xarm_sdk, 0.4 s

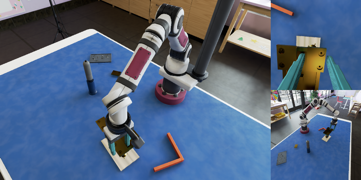R 462 88 159, 1 0 -100, 98 -18 1, 46. Camera 628 296 724, -51 -46 -73, -68 73 2
arm.set_servo_cartesian([462.2, 88.0, 158.9, 179.3, -0.1, 79.7])
arm.set_gripper_position(488)

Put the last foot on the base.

arm.set_servo_cartesian([461.9, 87.1, 166.6, 179.3, -0.1, 79.7])
